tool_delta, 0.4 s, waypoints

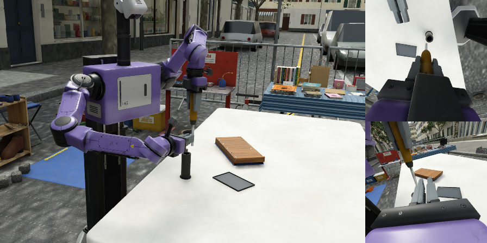R 37 421 1237, 58 7 81, 81 0 -58, 10. L 54 330 1354, 0 100 0, -59 0 81, 30. Base. Camera 1392, 1 28 96, 100 -3 0

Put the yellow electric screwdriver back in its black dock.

R500500499499499500501 L518513508500500500470 B500500500
